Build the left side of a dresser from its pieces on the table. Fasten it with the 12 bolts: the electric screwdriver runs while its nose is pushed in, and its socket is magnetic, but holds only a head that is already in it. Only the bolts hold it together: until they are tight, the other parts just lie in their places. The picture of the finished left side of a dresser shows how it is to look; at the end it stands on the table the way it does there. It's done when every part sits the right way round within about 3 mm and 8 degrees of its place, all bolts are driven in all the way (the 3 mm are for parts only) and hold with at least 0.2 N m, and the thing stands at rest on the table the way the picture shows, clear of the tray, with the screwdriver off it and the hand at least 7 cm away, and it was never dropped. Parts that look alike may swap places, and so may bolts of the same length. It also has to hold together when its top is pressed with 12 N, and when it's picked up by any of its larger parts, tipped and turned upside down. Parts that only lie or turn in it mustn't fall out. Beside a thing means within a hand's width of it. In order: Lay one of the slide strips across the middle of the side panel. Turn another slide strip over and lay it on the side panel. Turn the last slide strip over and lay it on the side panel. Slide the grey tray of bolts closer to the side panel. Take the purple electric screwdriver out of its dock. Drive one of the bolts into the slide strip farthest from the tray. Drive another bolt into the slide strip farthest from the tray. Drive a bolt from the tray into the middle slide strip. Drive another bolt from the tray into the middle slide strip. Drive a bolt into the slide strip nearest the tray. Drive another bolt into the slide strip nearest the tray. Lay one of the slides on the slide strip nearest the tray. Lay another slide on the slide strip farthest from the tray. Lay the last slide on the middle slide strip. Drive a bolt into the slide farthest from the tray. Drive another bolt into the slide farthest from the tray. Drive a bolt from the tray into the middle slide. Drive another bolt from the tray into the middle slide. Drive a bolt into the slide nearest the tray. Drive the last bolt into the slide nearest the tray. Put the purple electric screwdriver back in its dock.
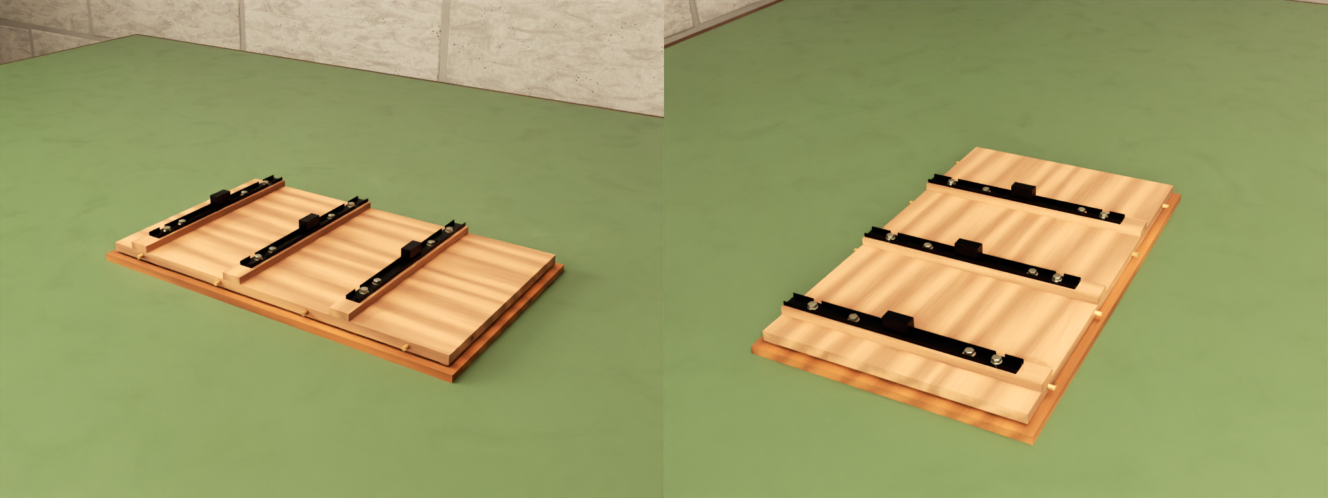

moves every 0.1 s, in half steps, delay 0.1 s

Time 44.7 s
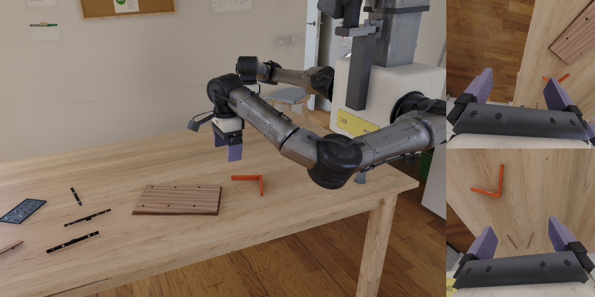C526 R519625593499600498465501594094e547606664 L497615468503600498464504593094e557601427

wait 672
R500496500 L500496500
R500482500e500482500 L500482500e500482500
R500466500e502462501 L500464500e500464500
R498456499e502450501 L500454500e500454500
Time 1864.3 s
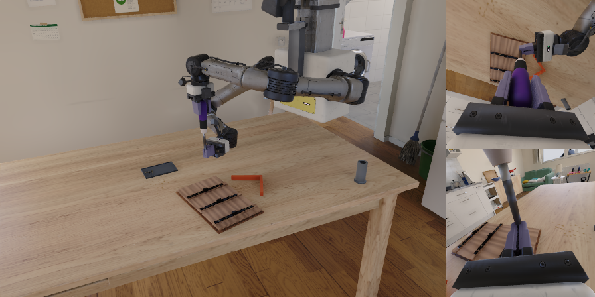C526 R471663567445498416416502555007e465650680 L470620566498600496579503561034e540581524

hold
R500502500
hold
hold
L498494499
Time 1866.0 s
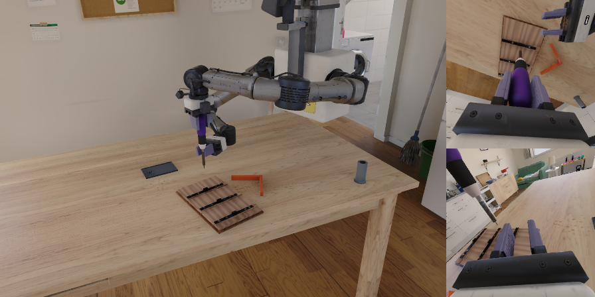C526 R465661567437505422424520562028e465650679 L470628536498600496579504561034e548587512

R466484504489518469500 L501548417
R466486504489518469500e496494492 L503548421
R466488504490520467500 L506544427
R466488504492520468500 L506538434
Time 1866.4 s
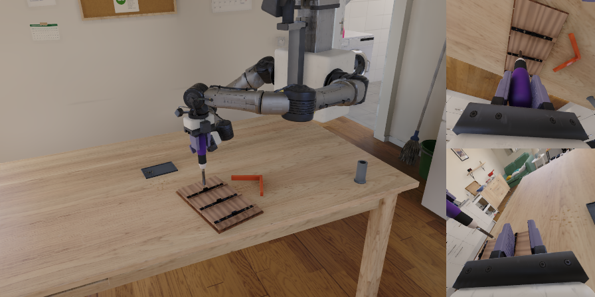C526 R458658568429515431441542569028e465649678 L471638519498600496579504561034e552593506

R469494504491518470500 L501534447e506514492
R468496505489518469500 L496524466
R465500506490518467500 L495514484
R465500506490518467500 L496506495
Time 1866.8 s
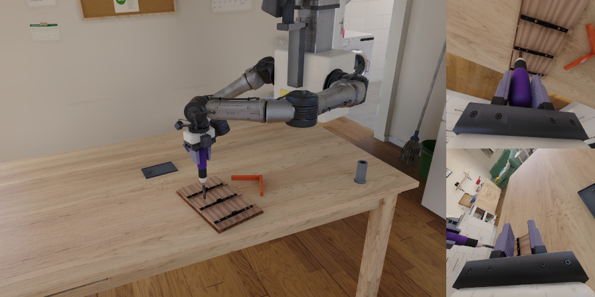C526 R452656569426528439463559572028e465649676 L471644511498600496579504561034e553596505

R468500505491518470500e498494493
R469498507491518470500
R467498507489520469500
R467502507490520467500
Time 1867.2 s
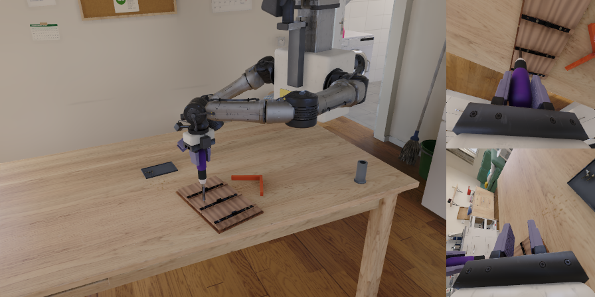C526 R445656570426541447488570571028e464649675 L471645511498600496579504561034e553596505

R468508508490518467500
R469510511491518470500
R470512512491518470500e497498500
R471512511489518469500
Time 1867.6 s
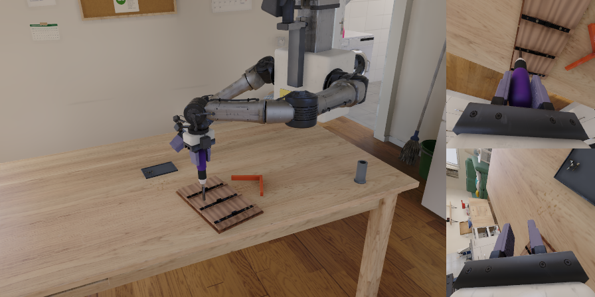C526 R438658572430555454515574565028e464649674 L471645511498600496579504561034e553596505

R469514507490518467500
R469516507492518468500
R469516507491518470500
R471518508489518469500
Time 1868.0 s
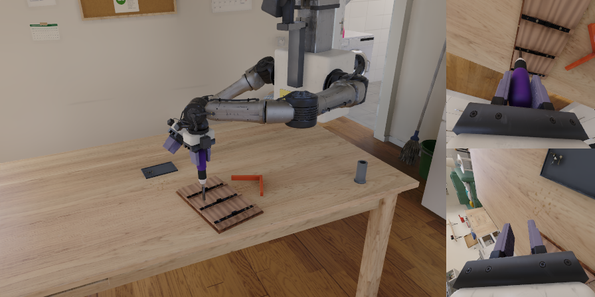C526 R431661573439567458541572556028e465650673 L471645511498600496579504561034e553596505

R470520509490518467500
R471522511492518468500
R471522511491518470500e501500498
R471524511489518469500
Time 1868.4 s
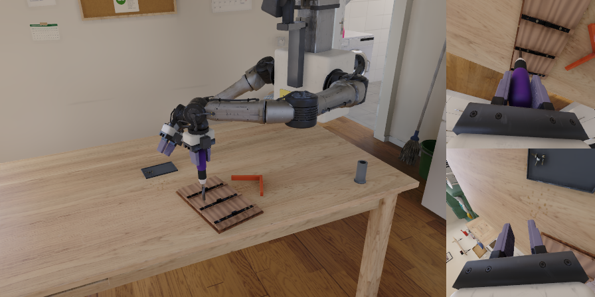C526 R425665575451578460564563544028e465651672 L471645511498600496579504561034e553596505

R469524511489520469500
R471526508490518467500
R472524506491518470500
R474524508491518470500
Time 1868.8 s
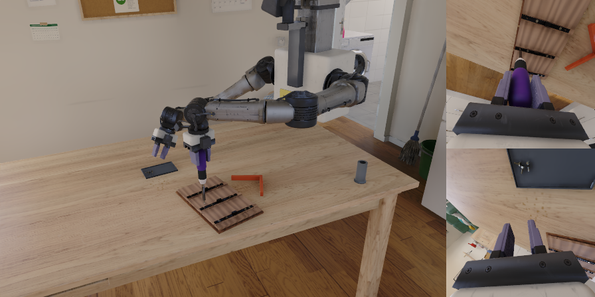C526 R418670577465585460583548529028e466652670 L471645511498600496579504561034e553596505

R474530510491518470500
R476534512490518467500
R475534513490518467500
R475534513491518470500
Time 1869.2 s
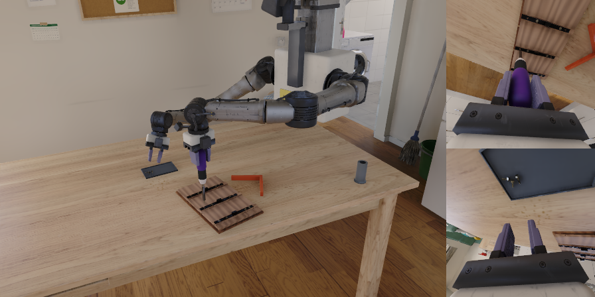C526 R412677580481588457595528514028e467653667 L471645511498600496579504561034e553596505

R475536513491518470500
R476534512491518470500
R477528510492516474500
R479522507493512479500
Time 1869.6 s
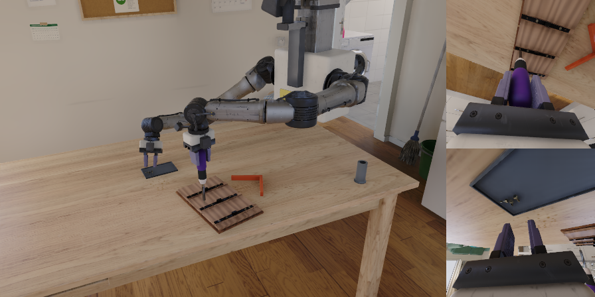C526 R407684582494588453600506500028e467653663 L471645511498600496579504561034e553596505

R485514506495508486500
R492508504498504493500
R497504500
hold
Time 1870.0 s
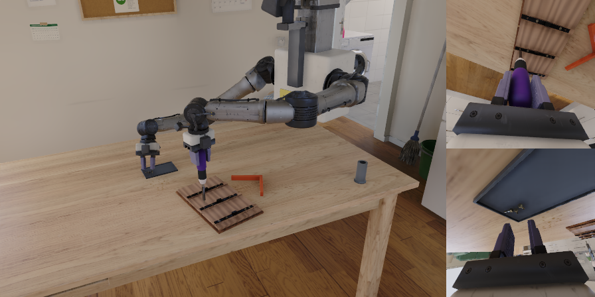C526 R405686583499587451600500496028e467653661 L471645511498600496579504561034e553596505

hold
hold
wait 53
L498500499
hold
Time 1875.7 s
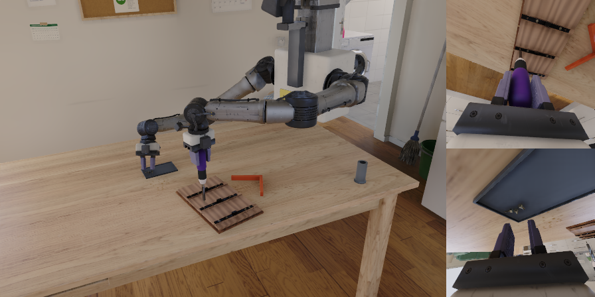C526 R405686583498587451600500496028e467653661 L471645511498600496579504561034e553596505

L498504499
L498508499
L500510497
L500508497
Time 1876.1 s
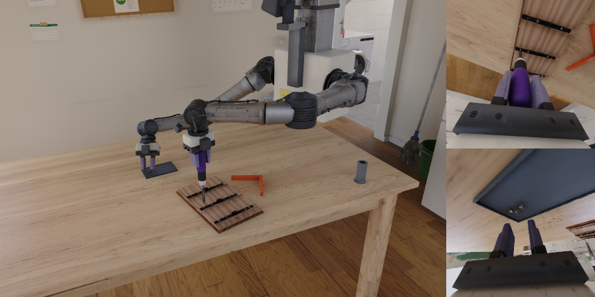C526 R405686583498587451600500496028e467653661 L471647511498600496579504561034e553597505

L500508497
L498506499
L498506499
L500506500
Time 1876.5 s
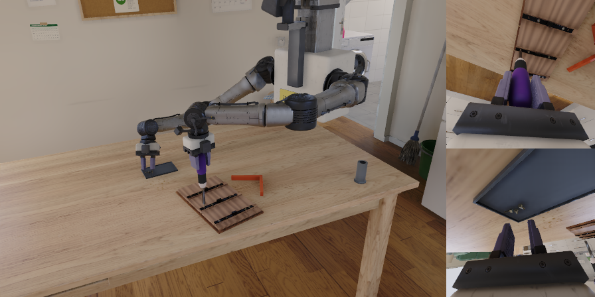C526 R405686583498587451600500496028e467653661 L471649510498600496579504561034e553599505

L500506500
L498506499
L498506499
L500506500
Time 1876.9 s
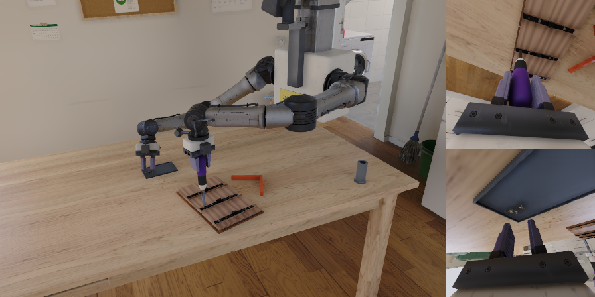C526 R405686583498587451600500496028e467653661 L470650510498600496579504561034e553600506

L500504500
L501502498
L500500500
hold
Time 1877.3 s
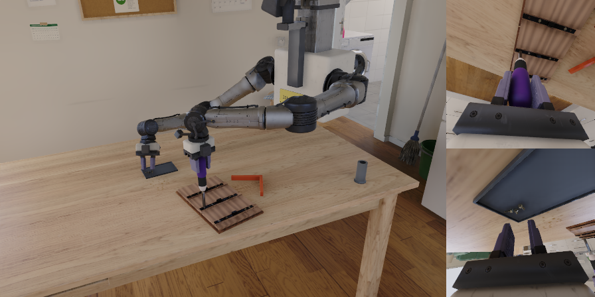C526 R405686583498587451600500496028e467653661 L471651510498600496579504561034e553600505

L500498500
hold
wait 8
L500496500
hold
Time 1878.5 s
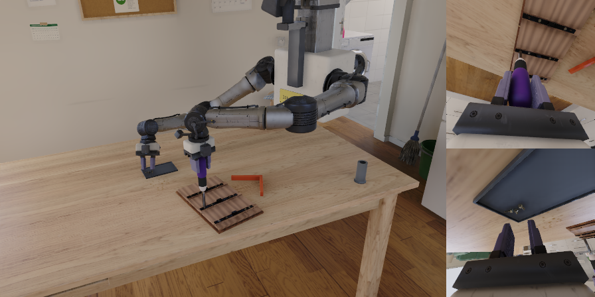C526 R405686583498587451600500496028e467653661 L471651510498600496579504561034e553600505

L499498502
hold
hold
hold
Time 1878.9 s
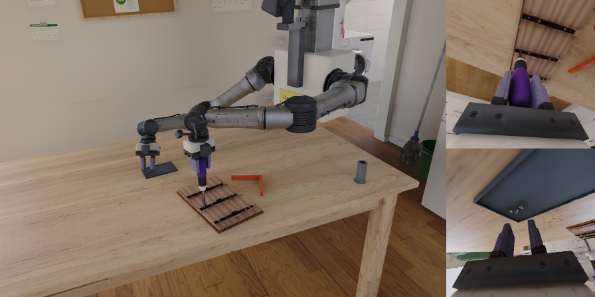C526 R405686583498587451600500496028e467653661 L471651511498600496579504561034e553600505

hold
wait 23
L501498498
hold
L500500500
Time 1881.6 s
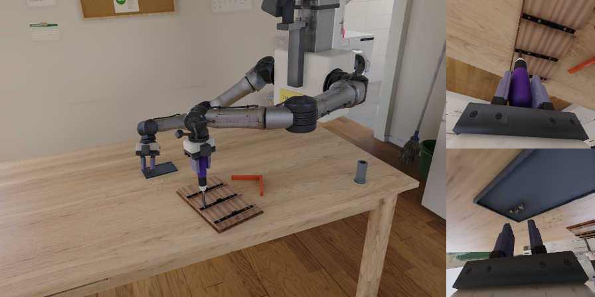C526 R405686583498587451600500496028e467653661 L471651510498600496579504561034e553600505

hold
hold
hold
hold
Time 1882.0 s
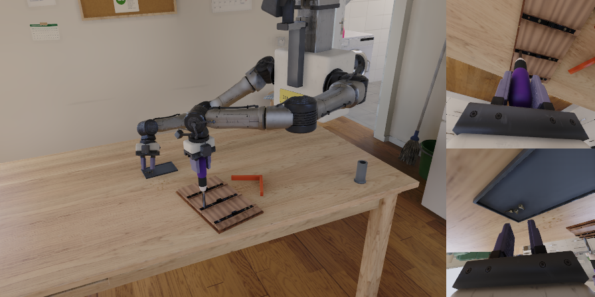C526 R405686583498587451600500496028e467653661 L471652511498600496579504561034e553600505

hold
hold
hold
hold
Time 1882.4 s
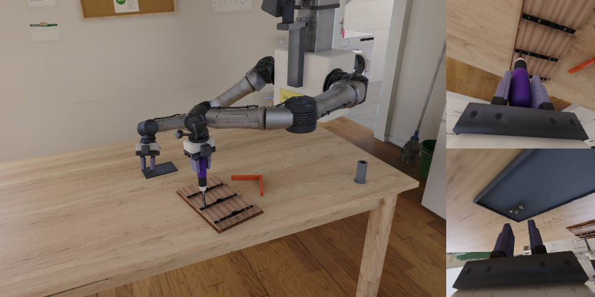C526 R405686583498587451600500496028e467653661 L471652511498600496579504561034e553600505

hold
hold
hold
L500500500
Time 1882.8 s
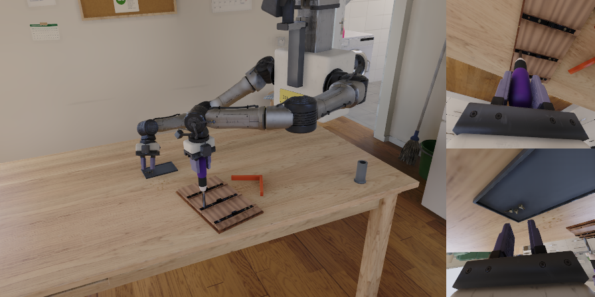C526 R405686583498587451600500496028e467653661 L471652510498600496579504561034e553600505

L500504500
L500508500
L500510500
L500510500
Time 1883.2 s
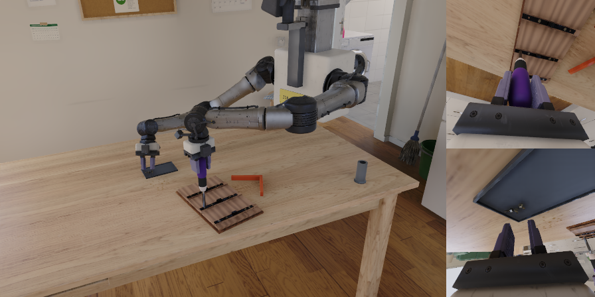C526 R405686583498587451600500496028e467653661 L471652510498600496579503561034e553601505

hold
hold
L500508500
hold
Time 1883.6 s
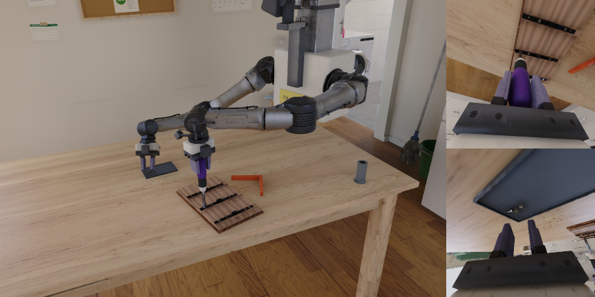C526 R405686583498587451600500496028e467653661 L471652510499600496579503561034e553601505

hold
hold
hold
hold
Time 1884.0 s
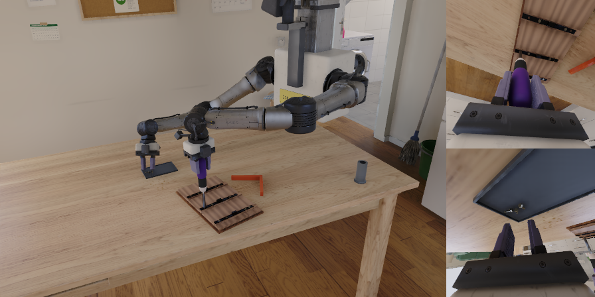C526 R405686583498587451600500496028e467653661 L471652510499600496579503561034e553601505

Le503546500
Re496496505 L500508500
Le503522500
Re500488500 L501506498
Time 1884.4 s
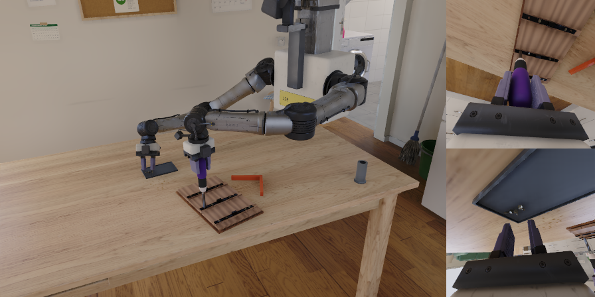C526 R405686583498587451600500496028e466651662 L471652511498600496579504561034e553606506

hold
L501510498
hold
L500510500
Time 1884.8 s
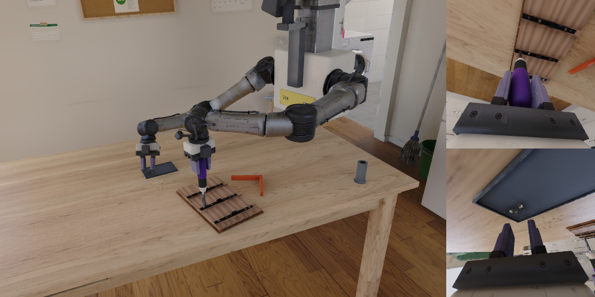C526 R405686583498587451600500496028e466652662 L471653510498600497579503561034e553607505

hold
L502512501
hold
hold
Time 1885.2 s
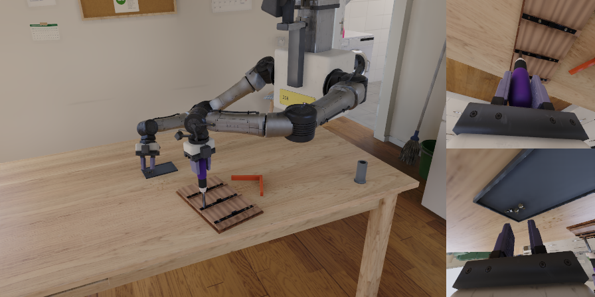C526 R405686583498587451600500496028e466652662 L471653510498600496579503561034e553607505

L500512500
R499500502500502500481
R499502502
R496506502500502500500
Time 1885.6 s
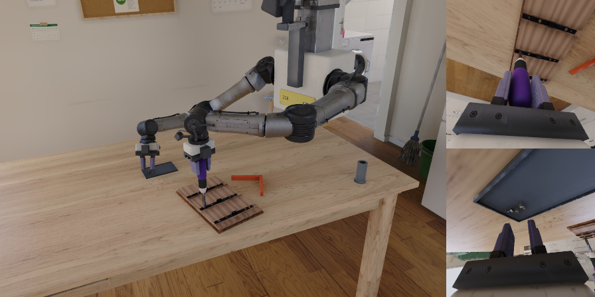C526 R404686583498587451600500495028e466652662 L471653510499600496579503561034e553608506

R497508500500504500500
R497508500500504500500
R499510502500504500500
R499512502
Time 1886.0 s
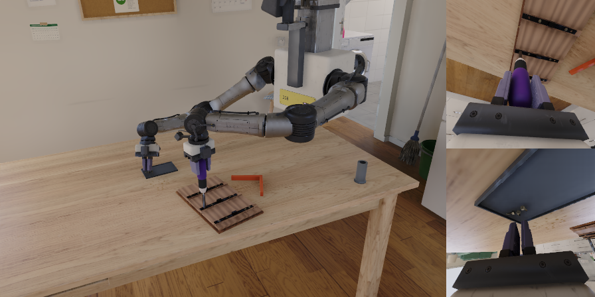C526 R403688583497587451600500493007e467653661 L471653510499600496579503561034e553608506

R498512499
R498510499
R500508500
R500510503
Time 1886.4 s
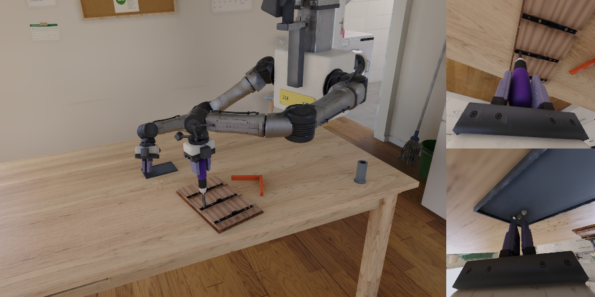C526 R403690583496587451600500492007e467653660 L471653510499600496579503561034e553608506

R500512503
R502500501
hold
hold
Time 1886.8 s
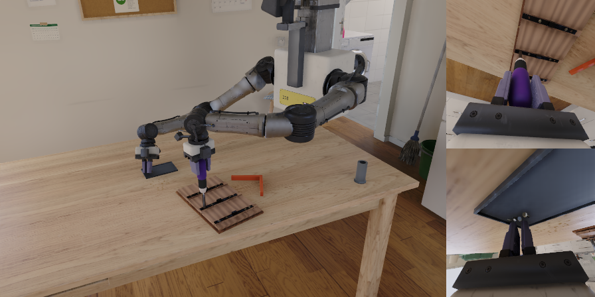C526 R403690583496587451600500492007e467653660 L471654510499600496579503561034e553608506

hold
hold
hold
hold
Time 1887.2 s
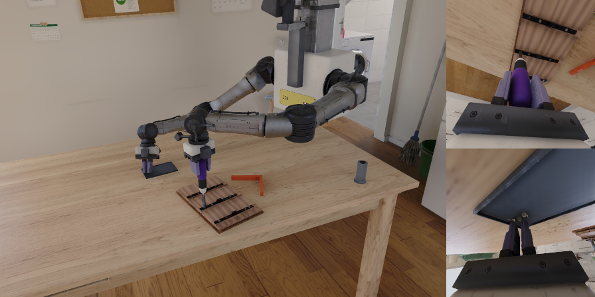C526 R403690583496587451600500492007e467653660 L471654510499600496579503562034e553608506

L500510500
R499502502
hold
R502506501
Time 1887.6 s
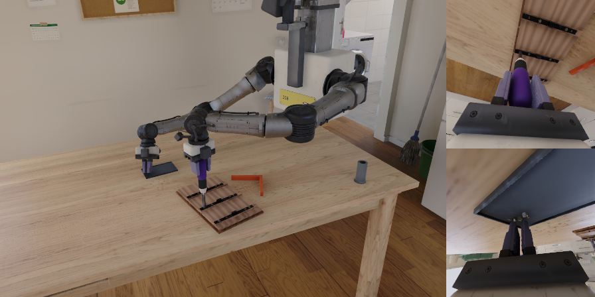C526 R403690583496587451600500492007e467653660 L471654510499600496579503561034e553608506

R502510501
R502512501
R502500501 L501510498499500502500
hold
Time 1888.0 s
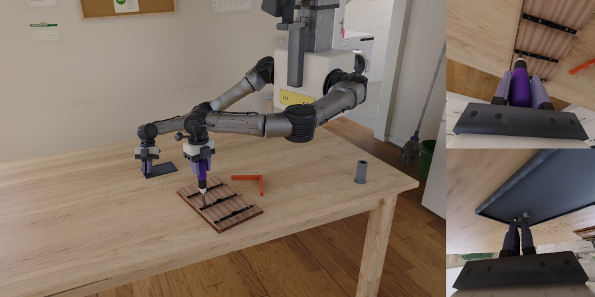C526 R403691583496587451600500492007e467653660 L471654510499600496579503561034e553608506

hold
hold
hold
hold
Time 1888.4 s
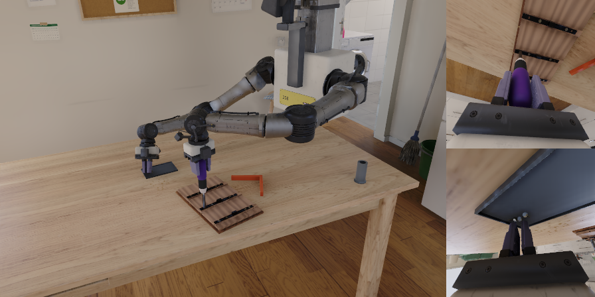C526 R403690583496587451600500492007e467653660 L471654510499600496579503561034e553608506

hold
R502502501500500500505
L500510500
hold
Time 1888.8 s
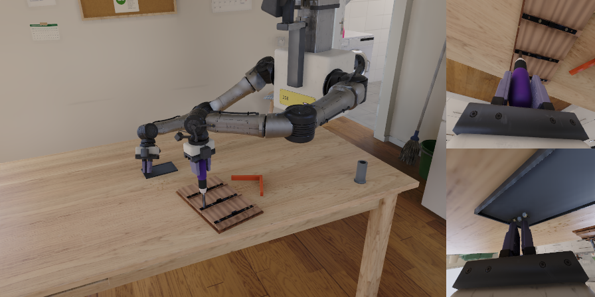C526 R403690583496587451600500492007e467653660 L471654510499600496579503561034e553608506

hold
hold
R500498500 L501510498
R500496500500500500516
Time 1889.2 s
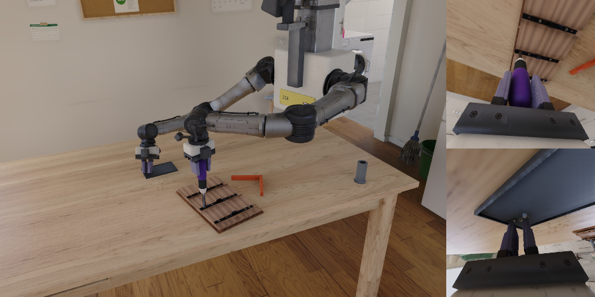C526 R403691583496587451600500492012e467653660 L471654511499600496579503561034e553608506

R500490500
R501482498
R501476498 L500512500
R502474501
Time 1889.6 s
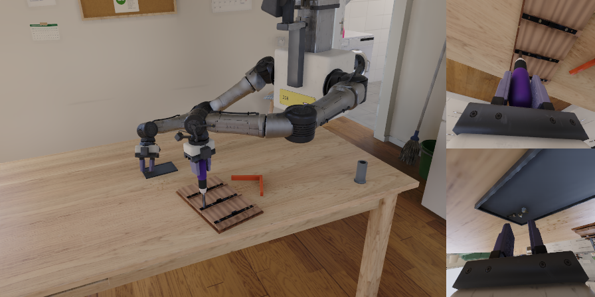C526 R403687583496587451600500492028e467652661 L471654510499600496579503561034e553608506

R500478503
R502484501
R501492498
hold
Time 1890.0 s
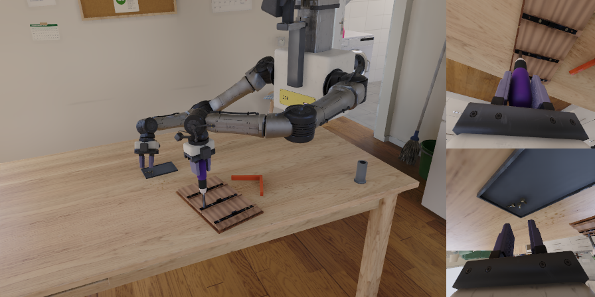C526 R403684583496587451600500492028e466651661 L471654511499600496579503561034e553608506

hold
hold
hold
hold
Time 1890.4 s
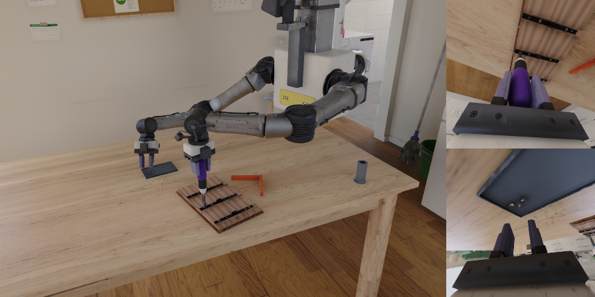C526 R403684583496587451600500492028e466651661 L471654511499600496579503561034e553608506

hold
hold
hold
hold
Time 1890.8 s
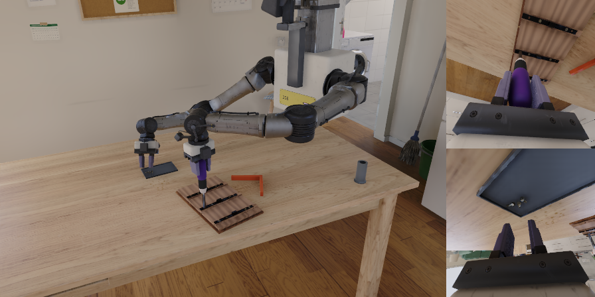C526 R403684583496587451600500492028e466651661 L471654511499600496579503561034e553608506

hold
hold
hold
hold
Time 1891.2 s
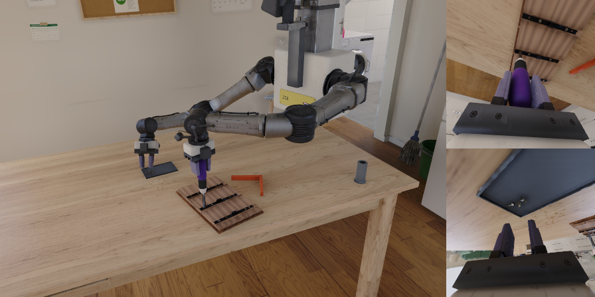C526 R403684583496587451600500492028e466651661 L471654511499600496579503561034e553608506

hold
hold
hold
hold
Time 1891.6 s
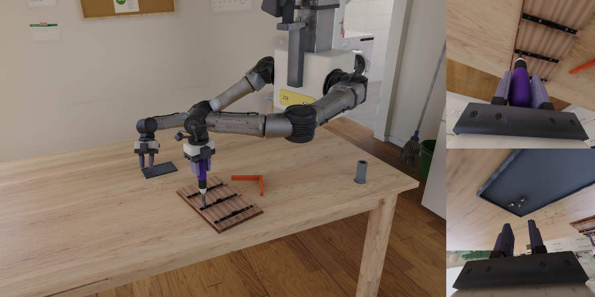C526 R403684583496587451600500492028e466651661 L471654511499600496579503561034e553608506

hold
hold
hold
hold
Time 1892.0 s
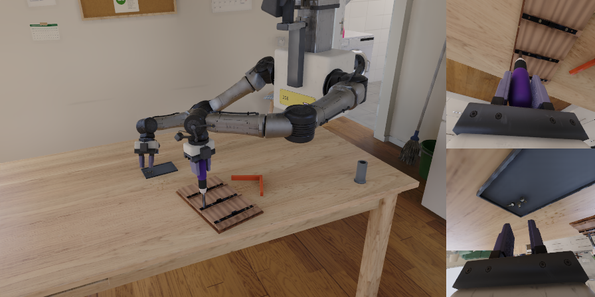C526 R403684583496587451600500492028e466651661 L471654511499600496579503561034e553608506

hold
hold
hold
hold
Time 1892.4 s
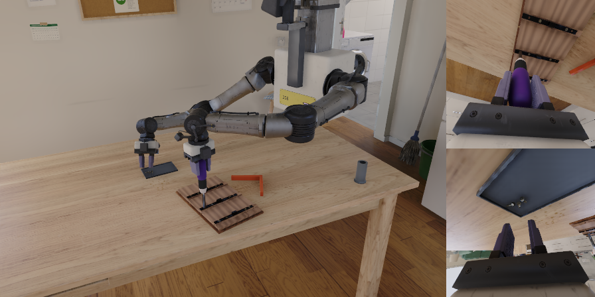C526 R403684583496587451600500492028e466651661 L471654511499600496579503561034e553608506

hold
hold
hold
hold
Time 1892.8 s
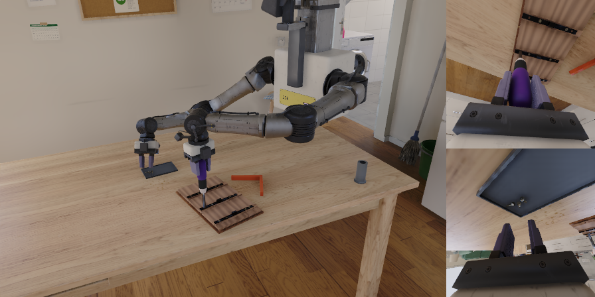C526 R403684583496587451600500492028e466651661 L471654511499600496579503561034e553608506

hold
hold
hold
hold
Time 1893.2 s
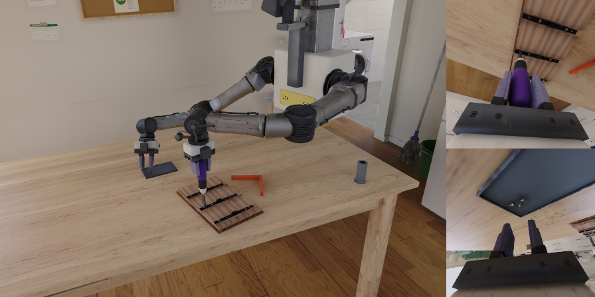C526 R403684583496587451600500492028e466651661 L471654511499600496579503561034e553608506

hold
hold
hold
hold
